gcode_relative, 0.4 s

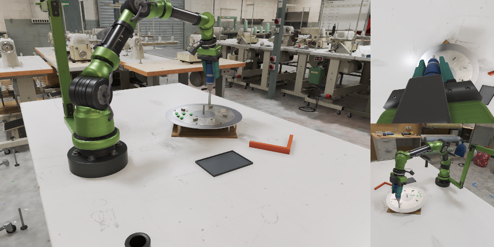R 550 172 191, 24 8 -97, 31 -95 0, 37. Camera -172 -743 401, 51 79 -35, 84 -54 1

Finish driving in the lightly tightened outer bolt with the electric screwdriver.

G91 G1 X-0.9 Y0.6 Z7.7 A0.0 B0.0 C0.0 S0.5
